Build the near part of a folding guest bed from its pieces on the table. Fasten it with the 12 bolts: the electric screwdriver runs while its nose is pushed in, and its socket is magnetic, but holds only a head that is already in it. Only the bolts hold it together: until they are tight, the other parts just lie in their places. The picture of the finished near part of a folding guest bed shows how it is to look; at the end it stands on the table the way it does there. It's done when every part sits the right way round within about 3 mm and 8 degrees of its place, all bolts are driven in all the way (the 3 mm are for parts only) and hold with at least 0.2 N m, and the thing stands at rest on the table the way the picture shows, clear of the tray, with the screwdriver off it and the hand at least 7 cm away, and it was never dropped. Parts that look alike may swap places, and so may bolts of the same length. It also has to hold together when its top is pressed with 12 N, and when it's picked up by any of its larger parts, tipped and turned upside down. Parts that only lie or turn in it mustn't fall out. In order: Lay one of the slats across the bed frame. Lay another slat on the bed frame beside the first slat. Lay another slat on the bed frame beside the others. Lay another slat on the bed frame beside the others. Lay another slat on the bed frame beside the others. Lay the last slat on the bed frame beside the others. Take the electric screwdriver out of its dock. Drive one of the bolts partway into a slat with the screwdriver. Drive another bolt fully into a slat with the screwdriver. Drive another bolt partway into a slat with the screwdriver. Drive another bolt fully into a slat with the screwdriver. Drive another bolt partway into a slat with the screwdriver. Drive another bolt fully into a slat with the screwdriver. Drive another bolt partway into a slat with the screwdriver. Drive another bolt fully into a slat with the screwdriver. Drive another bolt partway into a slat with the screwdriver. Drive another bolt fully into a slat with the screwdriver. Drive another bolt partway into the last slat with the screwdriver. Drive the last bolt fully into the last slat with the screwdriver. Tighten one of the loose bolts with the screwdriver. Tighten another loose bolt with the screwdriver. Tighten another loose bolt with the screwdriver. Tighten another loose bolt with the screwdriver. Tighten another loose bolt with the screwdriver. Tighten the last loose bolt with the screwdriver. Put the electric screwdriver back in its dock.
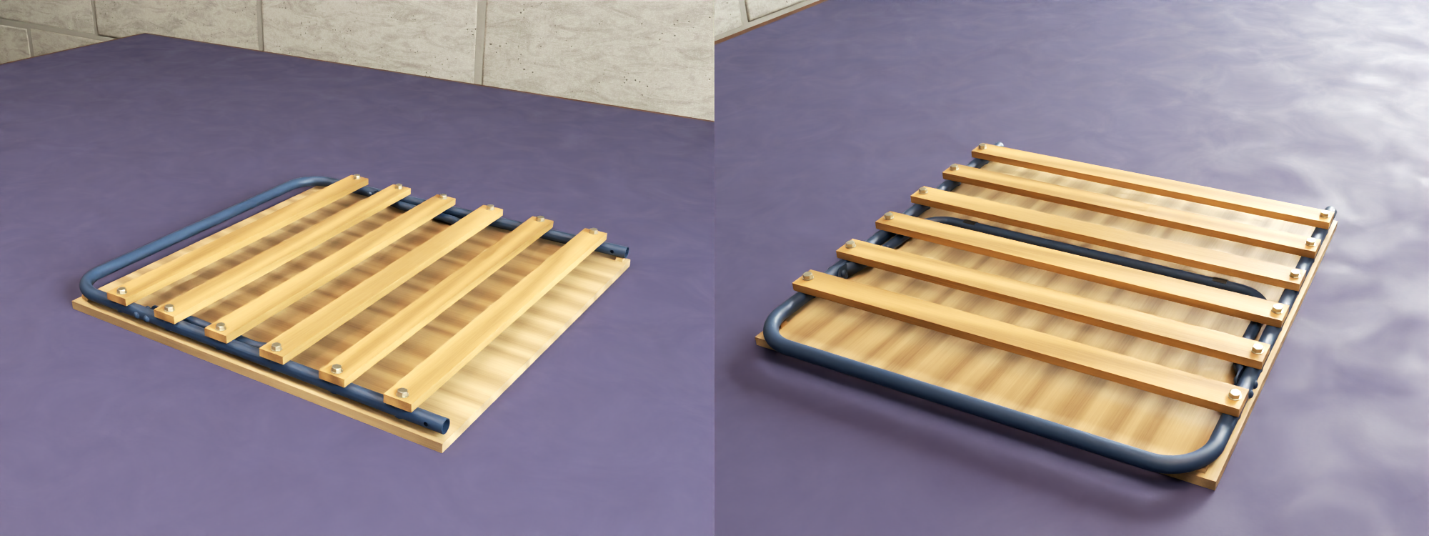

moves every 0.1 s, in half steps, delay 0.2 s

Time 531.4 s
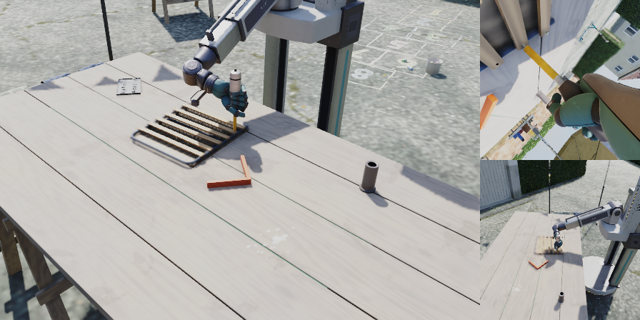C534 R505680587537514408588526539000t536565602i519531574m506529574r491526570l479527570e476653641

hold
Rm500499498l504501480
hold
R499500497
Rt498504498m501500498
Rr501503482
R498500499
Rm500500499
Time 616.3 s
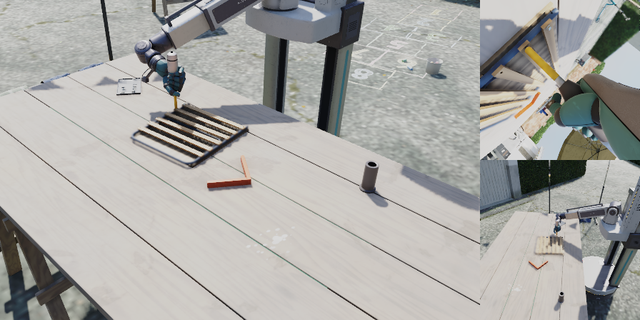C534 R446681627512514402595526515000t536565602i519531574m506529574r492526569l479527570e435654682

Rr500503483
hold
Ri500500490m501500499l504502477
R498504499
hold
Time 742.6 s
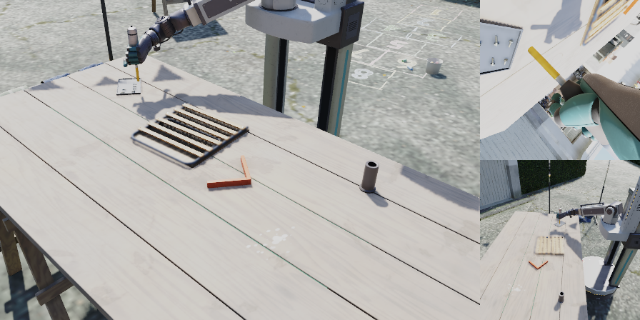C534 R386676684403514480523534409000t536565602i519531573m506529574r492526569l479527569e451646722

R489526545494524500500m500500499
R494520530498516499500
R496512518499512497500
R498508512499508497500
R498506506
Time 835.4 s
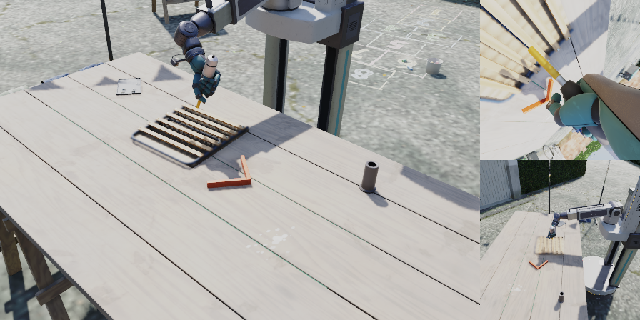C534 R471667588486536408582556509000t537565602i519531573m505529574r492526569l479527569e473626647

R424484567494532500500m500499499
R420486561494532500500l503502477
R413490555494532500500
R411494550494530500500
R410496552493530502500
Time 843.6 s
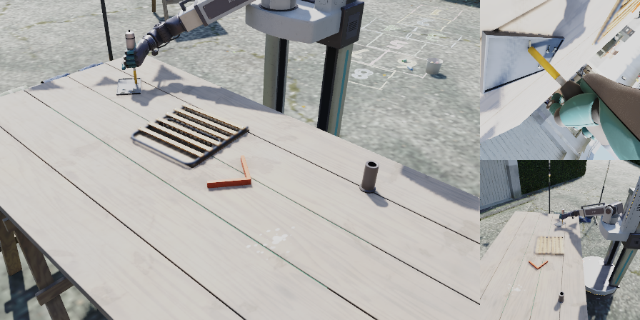C534 R380686700404514476527531409000t536565602i519531573m505529574r491526569l479527569e443655736

R493500491500462500500t498503498
R492502493498460499500
R492502493498460499500m501499499
R492500493499462502500
R494500492499462502500
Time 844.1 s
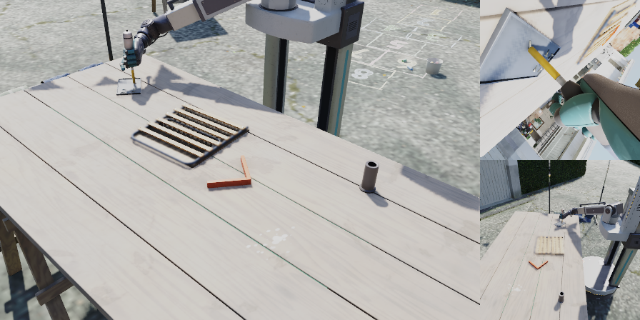C534 R380686697417514446556531423000t536565601i519531573m505529574r491526569l479527569e429657743

R496502494499462502500
R497502497500464500500t498503499
R497500497500466500500
R497500497499468502500r501503484
R497500497499470502500
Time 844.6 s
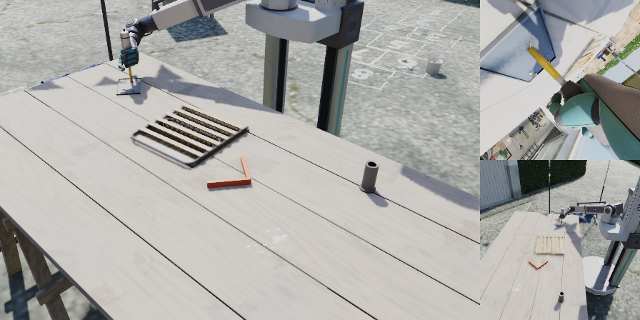C534 R380686695439514422578530445000t536565601i519531573m506529574r491526569l479527569e412658746

R499500497500474500500i502500489
R499500497500476500500
R499500497499484502500
R497502497499492502500m499500499
R499500497
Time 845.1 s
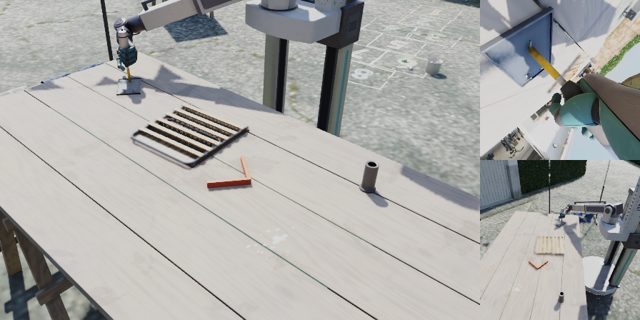C534 R381686694460514409589530466000t536565602i519531573m506529574r492526569l479527569e400658747

Ri501501489r500503485
hold
hold
Rl503502479
hold
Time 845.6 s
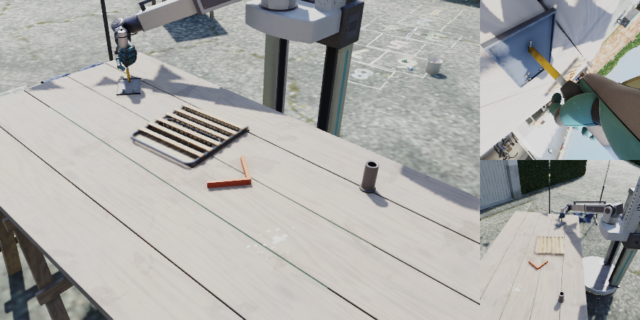C534 R381686694463513408590530469000t536565602i519531573m505529574r492526569l479527569e399659746

Rm501501499
Rr499503484
hold
hold
Ri500500490m500500499
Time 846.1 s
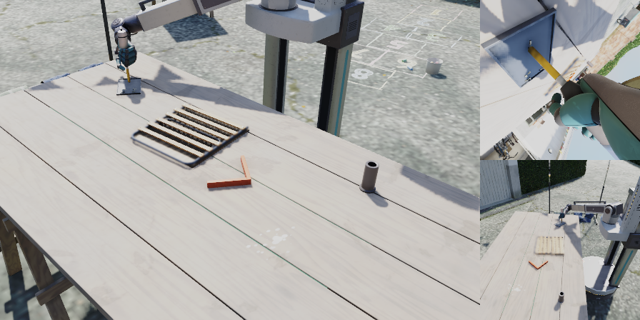C534 R381686694463513408590530469000t536565602i519531573m506529574r491526569l479527569e399659746

hold
hold
hold
R497494501500506500500
R497488503500514500500m500499499r500503485
R497488508500524500500
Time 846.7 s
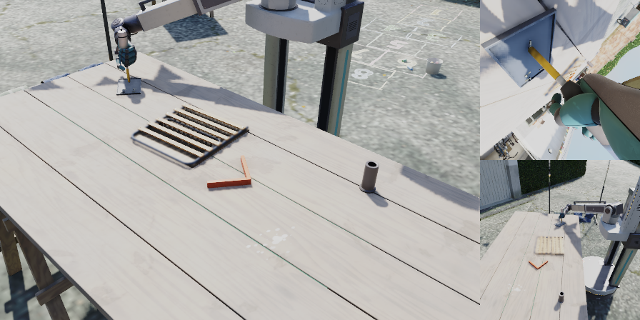C534 R381686694463513408590530468000t536565602i519531573m506529574r491526569l479527569e399659746

R496492511502534501500i501500490
R495496513502538501500
R496498511502538501500
R497500509503538499500
R497500509503538499500
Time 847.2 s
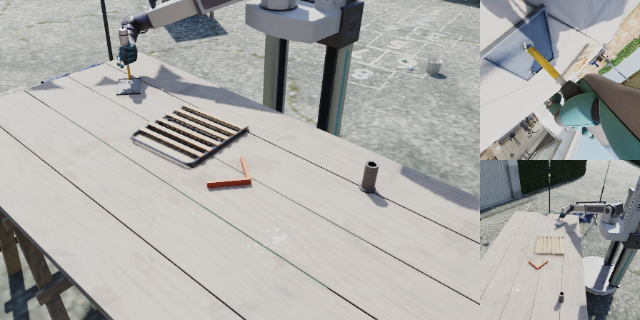C534 R379684697441513421579531446000t536565602i519531573m506529574r492526569l479527569e409657749

R496498511500540500500
R496498511500540500500
R497498509503538499500r501503484
R495498509503538499500m499500499
R495498509503540499500
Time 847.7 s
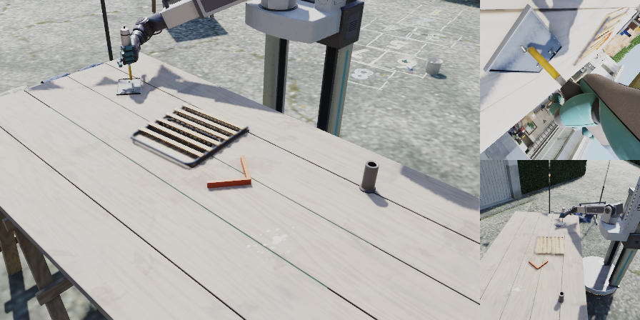C534 R376684701417513445556531423000t536565602i519531573m506529574r492526569l479527569e424656747

R495500509501540498500
R495500509501538498500
R493500508503538499500r500503484
R493498508503538499500m501501499
R495498507501538498500
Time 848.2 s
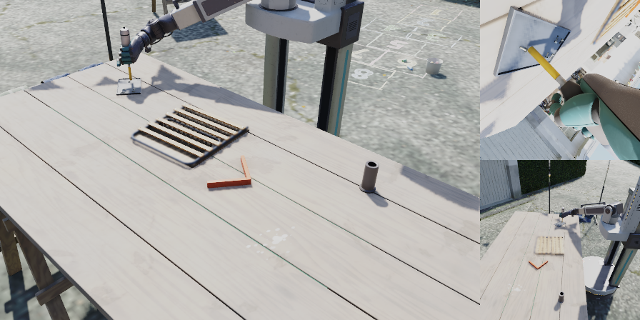C534 R374684705404513476527531409000t536565602i519531573m505529574r492526569l479527569e436655741

R496498505501532498500
R497500503503522499500
R499504502502514501500m500500499r499503484l503501479
R500508500
R501508498
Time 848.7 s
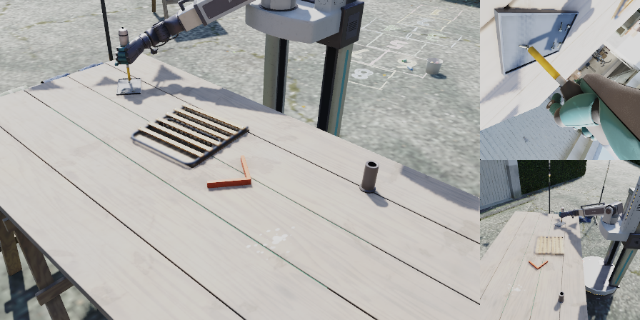C534 R372684708401514502502532405000t536565602i519531573m506529574r492526569l479527569e443654733

R499508497i502500490
hold
R499502497501498498500
R498502495499488497500m500499499
R494502492498476499500i501500490
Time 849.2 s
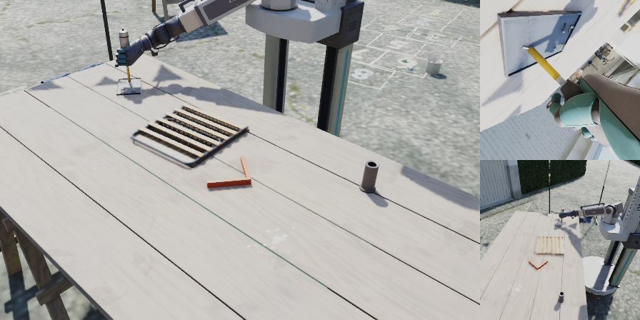C534 R372686708401513504500532405000t536565602i519531573m506529574r491526569l479527569e444656732

R491502489500468500500
R489500488500464500500
R491502489500462500500r500503484
R491502490500462500500
R491502490500462500500
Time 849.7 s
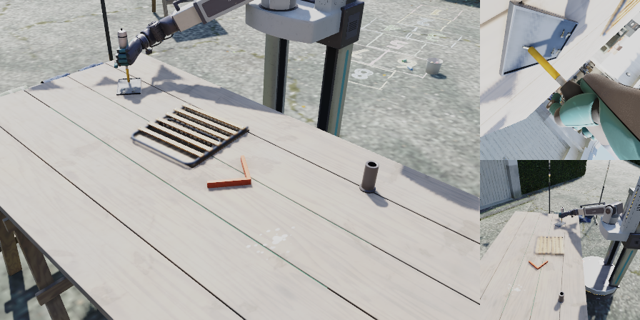C534 R371686705403514480523531408000t536565602i519531573m506528574r491526569l479527569e437656738

R490500492500462500500m500500499
R492500493500460500500
R493500491499460502500t498504498
R493502491499460502500
R494502492500462500500
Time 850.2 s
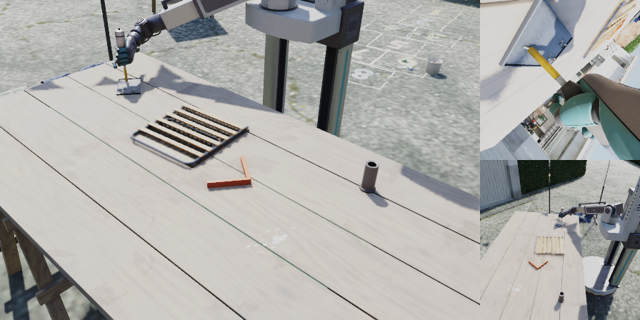C534 R370686702415514449553531421000t536565602i519531573m506528574r492526569l479527569e423657746

R496502494500462500500m500501500
R496500494500462500500i500500490
R496500494500464500500
R498502495500466500500
R497500497499468502500l503502479
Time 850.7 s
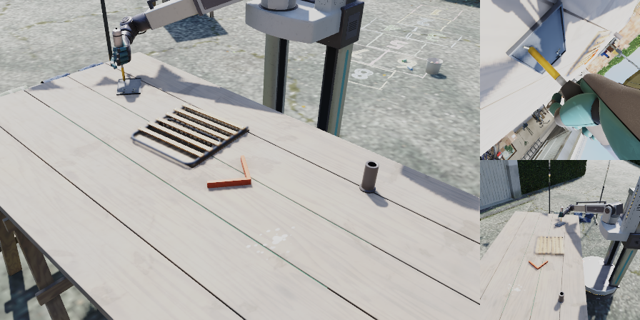C534 R371686700437514424576531443000t536566602i519531573m506529574r492526569l479527569e407658750

R497500497499472502500m500500499
R499500497498476499500i501500490
R499502497500478500500r501503484
R501500498
R502500501
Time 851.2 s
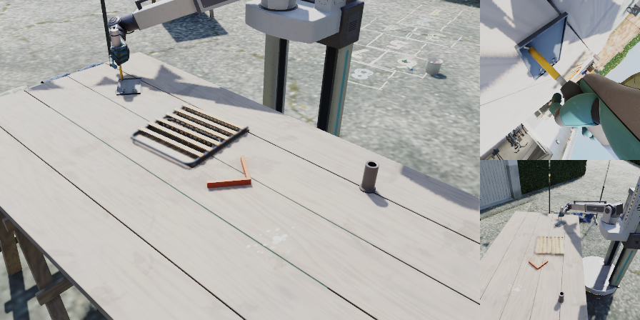C534 R372686699457514411588530463000t536566602i519531573m506529574r492526569l479527569e394659751

R499500496t498503499
R494500492
R496502494
R500502500t498503498m500499499r500503484
hold
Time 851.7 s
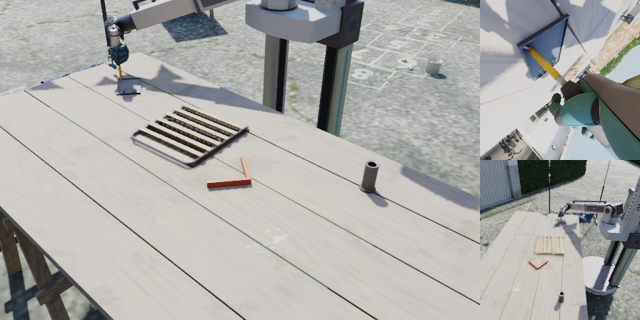C534 R371686698460514409589531466000t536565602i519531573m506529574r492526569l479527569e391659750

hold
hold
hold
hold
Rm500500499r499503485
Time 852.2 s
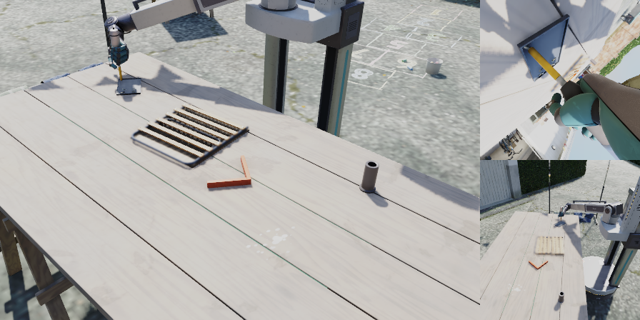C534 R371686699460514409589531466000t536565602i519531573m506528574r492526569l479527569e391659750

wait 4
Rm500501499
Rr500503484
hold
hold
Ri502500490
R500500500
R503492499501498503500
R504482495503498503500i501500490m500500499
R512480489509496510500
R520484486519494517500
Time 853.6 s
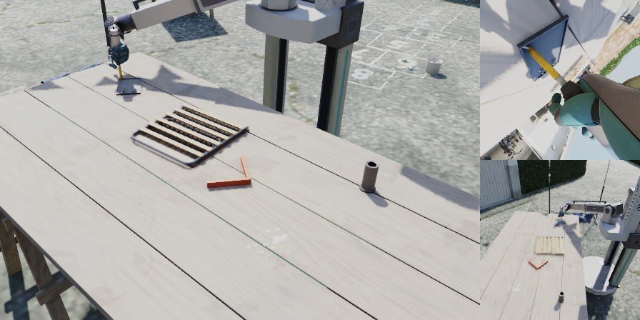C534 R372686699461514409589532467000t536565602i519531574m505529574r492526569l479527569e391658750

R525488483524492523500r500503484
R527492482526492524500
R527498482528492524500m500499499
R529504483528490524500
R529508484528490524500
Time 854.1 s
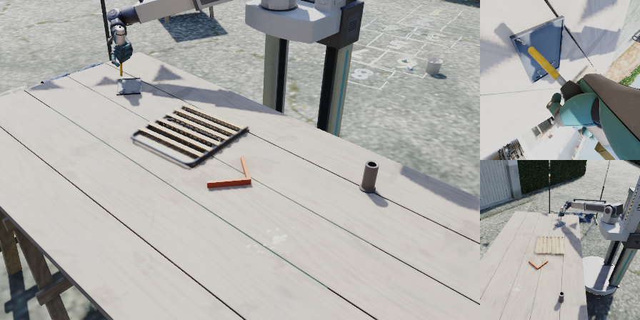C534 R377683695463521410584550477000t536565602i519531574m505529574r492526569l479527569e398648744

R528512486528492524500
R526516486528492524500l504502478
R525522488528492522500
R525526490528492522500i500500490
R524530491528492522500
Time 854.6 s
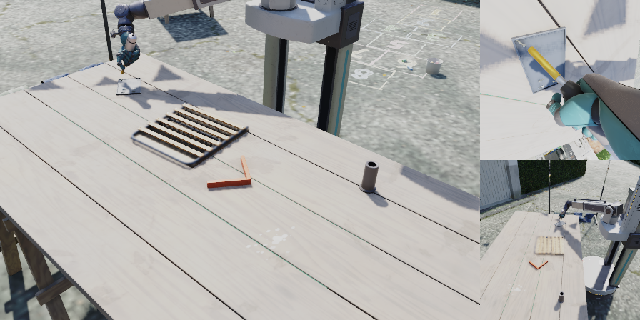C534 R384686692464533413570571498000t536565602i519531574m505528574r492526569l479527569e409641734

R523536493528492524500
R521540495526492524500l503501479
R518536496523494519500
R514528496520496515500
R511522498515496512500m500501500
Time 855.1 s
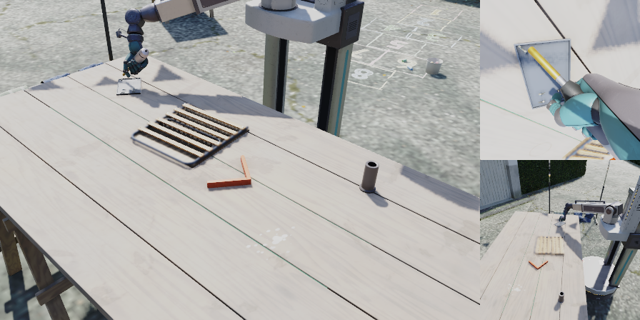C534 R390696690461544419552583520000t536565602i519531573m505528574r492526569l479527569e422642725

R507516498511498506500i501500490
R504508499508498503500
R503504499506500502500
R503502499
R501500498503500499500
